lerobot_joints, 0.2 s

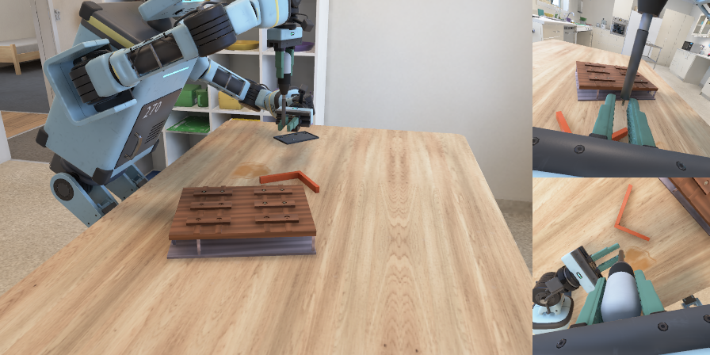R joints 142 4 -84 74 -71 102 -86, 494 33 1072, -1 0 -100, -34 -94 0, 36. L joints 76 40 -54 98 -43 51 -77, 495 42 910, -9 -99 -8, -100 9 0, 17. Torso joints 349. Base. Camera 779 -1251 1286, -24 89 -38, 97 25 -1
{"right_j1.pos": 142.4, "right_j2.pos": 3.8, "right_j3.pos": -84.1, "right_j4.pos": 74.3, "right_j5.pos": -70.7, "right_j6.pos": 102.5, "right_j7.pos": -86.4, "right_grip.pos": 33, "left_j1.pos": 76.4, "left_j2.pos": 40.2, "left_j3.pos": -54.0, "left_j4.pos": 97.9, "left_j5.pos": -43.2, "left_j6.pos": 51.1, "left_j7.pos": -77.5, "left_grip.pos": 16, "t1.pos": 349.2, "forward.pos": 0.0, "left.pos": 0.0, "turn_left.pos": 0.0}

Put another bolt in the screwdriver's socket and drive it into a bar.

{"right_j1.pos": 142.5, "right_j2.pos": 3.9, "right_j3.pos": -84.1, "right_j4.pos": 74.5, "right_j5.pos": -70.9, "right_j6.pos": 102.4, "right_j7.pos": -86.3, "right_grip.pos": 1, "left_j1.pos": 76.2, "left_j2.pos": 40.2, "left_j3.pos": -54.0, "left_j4.pos": 98.0, "left_j5.pos": -43.1, "left_j6.pos": 51.1, "left_j7.pos": -77.6, "left_grip.pos": 16, "t1.pos": 349.2, "forward.pos": -0.1, "left.pos": -0.1, "turn_left.pos": 0.0}
